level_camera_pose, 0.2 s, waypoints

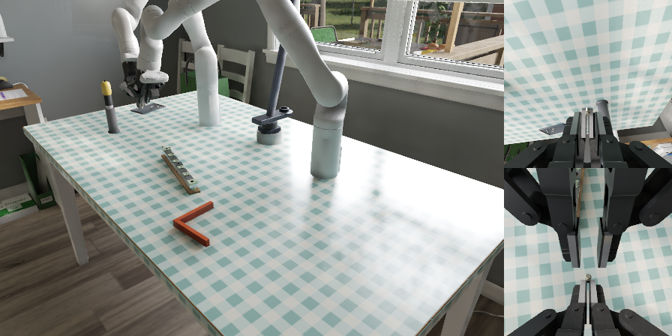R -417 402 1376, 20 87 -45, -85 -8 -53, 2. L -389 374 1332, -33 85 41, -85 -7 -52, 15. Camera 1339, 0 44 90, 100 1 0
R396600594520587455415492447002 L403593583467585541415493448015

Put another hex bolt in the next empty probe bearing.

R396600594520587455415492447000 L402595584466585541416492447015
